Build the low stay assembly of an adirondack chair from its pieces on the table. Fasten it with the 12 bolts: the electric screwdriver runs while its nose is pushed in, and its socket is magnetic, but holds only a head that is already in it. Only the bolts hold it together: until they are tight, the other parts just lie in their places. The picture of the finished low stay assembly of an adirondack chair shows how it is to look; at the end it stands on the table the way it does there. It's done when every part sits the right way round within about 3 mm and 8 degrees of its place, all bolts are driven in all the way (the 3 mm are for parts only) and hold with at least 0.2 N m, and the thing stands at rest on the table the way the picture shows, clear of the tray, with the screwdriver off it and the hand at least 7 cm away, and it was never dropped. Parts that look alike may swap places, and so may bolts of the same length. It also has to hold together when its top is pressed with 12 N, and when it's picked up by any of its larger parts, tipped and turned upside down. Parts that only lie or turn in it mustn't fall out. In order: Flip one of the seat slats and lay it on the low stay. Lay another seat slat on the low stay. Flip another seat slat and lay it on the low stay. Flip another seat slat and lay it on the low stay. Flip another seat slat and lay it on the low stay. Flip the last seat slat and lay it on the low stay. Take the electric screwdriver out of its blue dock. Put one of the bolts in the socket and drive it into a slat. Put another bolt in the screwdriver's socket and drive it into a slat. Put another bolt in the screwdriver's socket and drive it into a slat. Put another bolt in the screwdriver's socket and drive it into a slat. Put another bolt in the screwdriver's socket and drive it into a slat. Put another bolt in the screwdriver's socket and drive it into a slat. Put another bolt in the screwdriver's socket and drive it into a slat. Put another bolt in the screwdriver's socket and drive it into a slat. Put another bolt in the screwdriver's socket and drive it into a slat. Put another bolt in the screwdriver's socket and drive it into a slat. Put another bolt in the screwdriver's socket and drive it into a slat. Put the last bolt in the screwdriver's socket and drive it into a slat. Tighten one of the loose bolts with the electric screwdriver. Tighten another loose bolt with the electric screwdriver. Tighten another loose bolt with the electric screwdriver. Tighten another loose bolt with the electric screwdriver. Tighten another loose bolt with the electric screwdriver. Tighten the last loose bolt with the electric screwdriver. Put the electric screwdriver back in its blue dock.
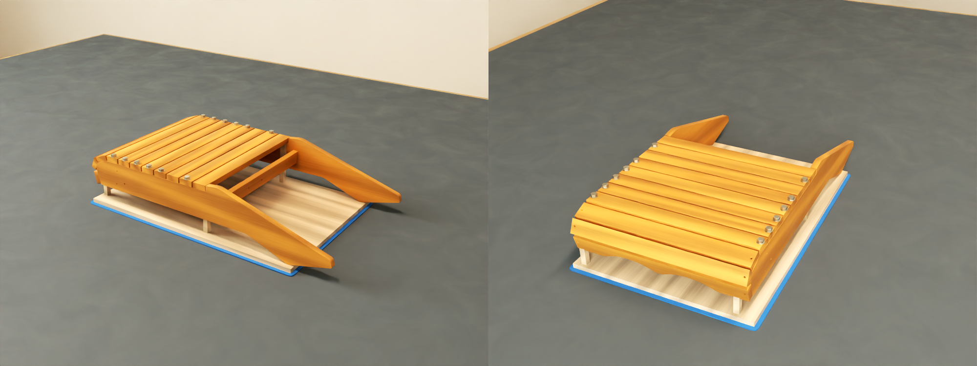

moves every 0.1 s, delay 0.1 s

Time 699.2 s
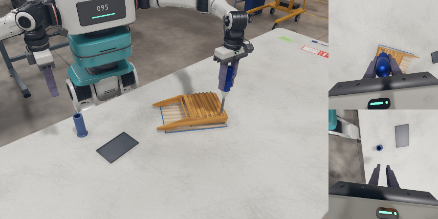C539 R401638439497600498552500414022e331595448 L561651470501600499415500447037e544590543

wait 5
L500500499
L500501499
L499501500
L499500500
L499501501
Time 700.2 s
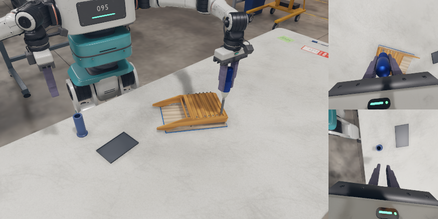C539 R401638439497600498552500414022e331595448 L561652470501600499415500447037e544590543

L499502501
hold
hold
hold
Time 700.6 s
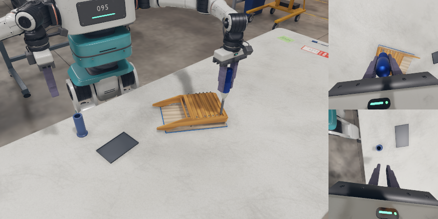C539 R401638439497600498552500414022e331595448 L561653470501600499415500447037e544590543

hold
hold
hold
hold
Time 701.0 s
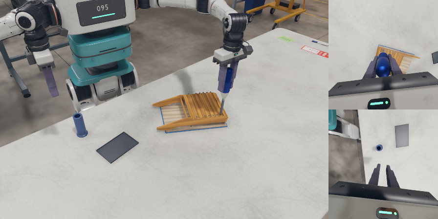C539 R401638439497600498552500414022e331595448 L561653470501600499415500447037e544590543

hold
L500498500
L501497500
L502497500
L502498500
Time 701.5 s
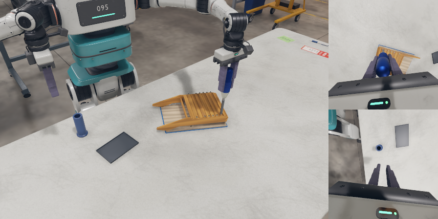C539 R401638439497600498552500414022e331595448 L561653470501600499415500447037e544590543

L500499500
hold
L498500500
hold
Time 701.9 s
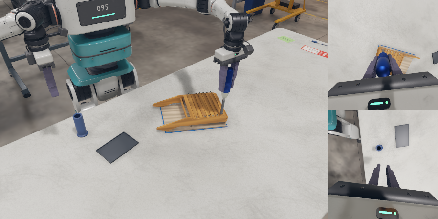C539 R401638439497600498552500414022e331595448 L561653470501600499415500447037e544590543

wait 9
L501498500
hold
L501498501
L501499501
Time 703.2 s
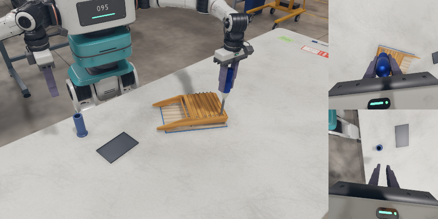C539 R401638439497600498552500414022e331595448 L561653470501600499415500447037e544590543

L500499500
L498499500
hold
hold
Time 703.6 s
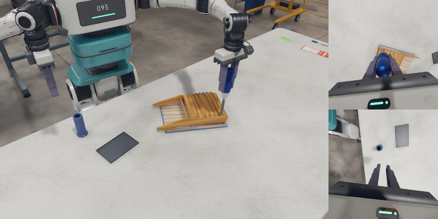C539 R401638439497600498552500414022e331595448 L561653470501600499415500447037e544590543

hold
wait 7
L499497500
L499496500
hold
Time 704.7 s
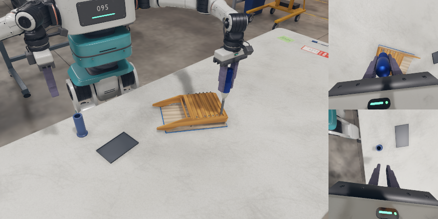C539 R401638439497600498552500414022e331595448 L561653470501600499415500447037e544590543

hold
L500500500
L500501500
L500501500
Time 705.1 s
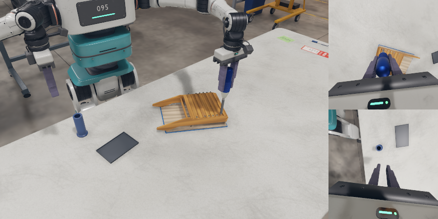C539 R401638439497600498552500414022e331595448 L561653470501600499415500447037e544590543

hold
hold
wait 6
L501498500
hold
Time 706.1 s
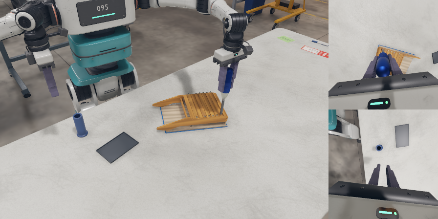C539 R401638439497600498552500414022e331595448 L561653470501600499415500447037e544591543

L501498500
L501498499500500499500
L500498499
L499499500
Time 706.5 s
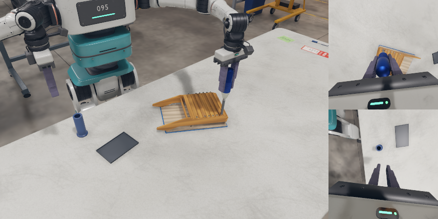C539 R401638439497600498552500414022e331595448 L561653470501600499415500447037e544590543

hold
L499499501
hold
hold
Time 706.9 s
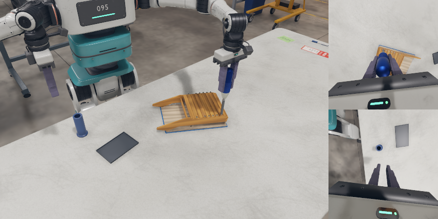C539 R401638439497600498552500414022e331595448 L561653470501600499415501447037e544590543

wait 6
L500498499
L499498499
L498498499
hold
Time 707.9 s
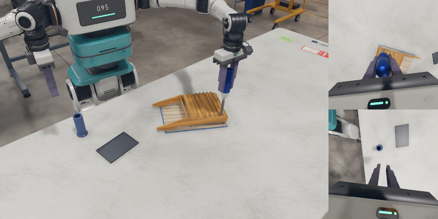C539 R401638439497600498552500414022e331595448 L561653469501600499415501447037e544590543

hold
L501499501
hold
hold
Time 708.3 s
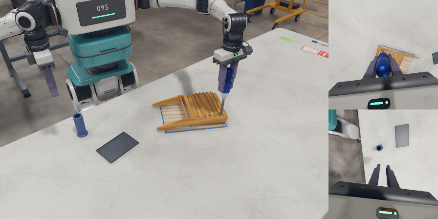C539 R401638439497600498552500414022e331595448 L561653470501600499415501447037e544590543

L500499500
hold
hold
hold
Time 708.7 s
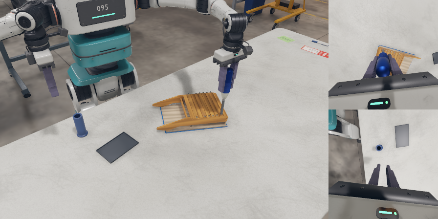C539 R401638439497600498552500414022e331595448 L561653470501600499415500447037e544590543

hold
hold
hold
hold
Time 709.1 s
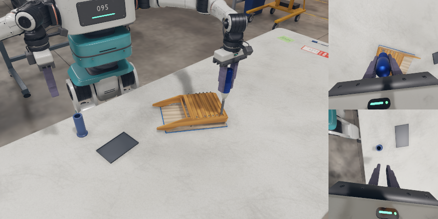C539 R401638439497600498552500414022e331595448 L561653470501600499415500447037e544590543

L500500500
L500502500
L500504500
hold
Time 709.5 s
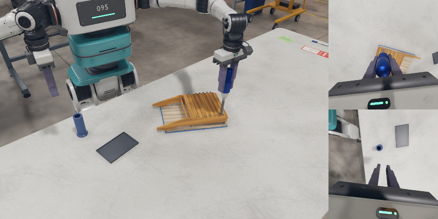C539 R401638439497600498552500414022e331594448 L561654470501600499415501447037e544591543

L500504500
L500504501
L500505500
hold
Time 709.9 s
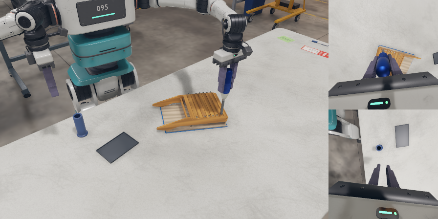C539 R401638439497600498552500414022e331595448 L561654470502600499415501447037e544591543

hold
hold
hold
hold
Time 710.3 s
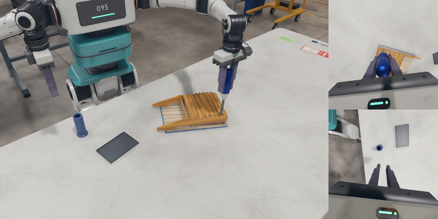C539 R401638439497600498552500414022e331595448 L561654470502600499415501447037e544591543

hold
hold
hold
hold
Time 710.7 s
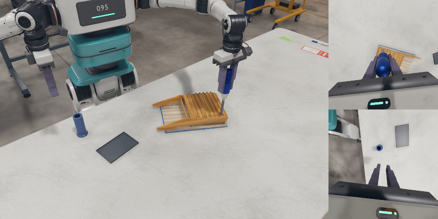C539 R401638439497600498552500414022e331595448 L561654470501600499415501447037e544591543

L500504500
hold
L500505500
hold
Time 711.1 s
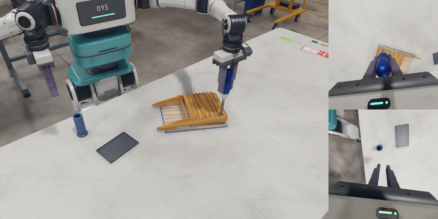C539 R401638439497600498552500414022e331595448 L561654470502600499415501447037e544591543

hold
hold
hold
hold
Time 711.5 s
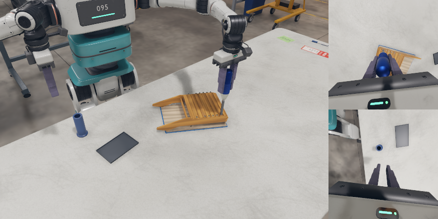C539 R401638439497600498552500414022e331595448 L561654470502600499415501447037e544591543

hold
L500504501
hold
L500504500
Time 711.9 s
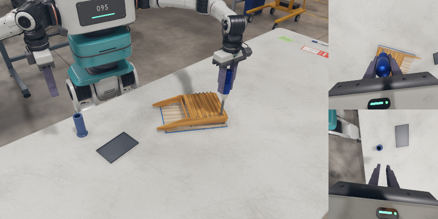C539 R401638439497600498552500414022e331595448 L561655470502600499415501447037e544591543

hold
L500504500
hold
L500504500
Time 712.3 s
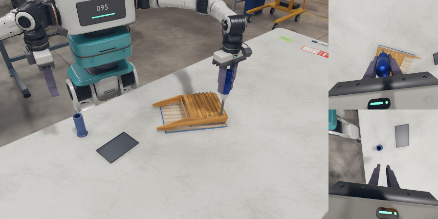C539 R401638439497600498552500414022e331595448 L561655470502600499415501447037e544591543

hold
hold
L500504500
hold
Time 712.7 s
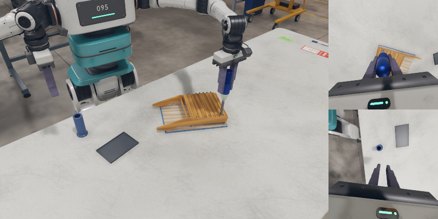C539 R401638439497600498552500414022e331595448 L561655470502600499415501447037e544591543

L500505500
hold
L500505500
hold
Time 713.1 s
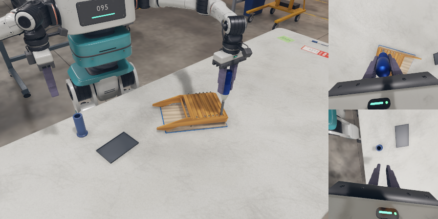C539 R401638439497600498552500414022e331595448 L561655470502600499415501447037e544591543

hold
L500504501
hold
hold
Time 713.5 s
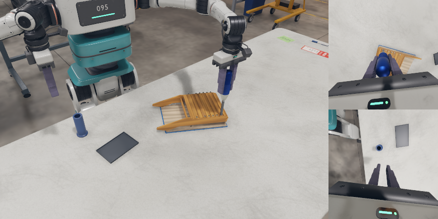C539 R401638439497600498552500414022e331595448 L561655470502600499415501447037e544591543

hold
hold
hold
hold
